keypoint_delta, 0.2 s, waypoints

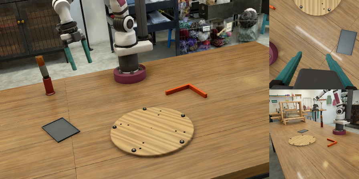R -264 429 1144, 17 98 -10, -70 5 -72, 70. Camera 634, -5 45 89, 99 10 0

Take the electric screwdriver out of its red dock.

R462484528493505477476495496
